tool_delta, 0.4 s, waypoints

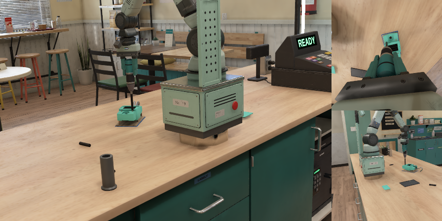R -172 316 1865, 0 100 0, -97 0 24, 36. Camera 552, -1 26 97, 100 5 0

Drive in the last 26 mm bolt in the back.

R486502483500500500464
